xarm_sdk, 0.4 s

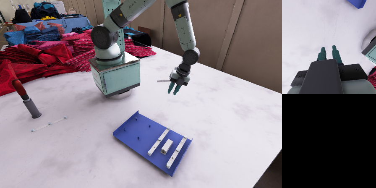R 319 193 100, -22 -21 -95, -62 -73 30, 24. Camera 772 -308 553, -69 44 -58, 56 83 -3
arm.set_servo_cartesian([319.1, 193.3, 100.0, 162.4, 1.6, -40.9])
arm.set_gripper_position(213)

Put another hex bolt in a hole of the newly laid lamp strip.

arm.set_servo_cartesian([262.2, 274.3, 97.9, 161.4, 5.1, -31.6])
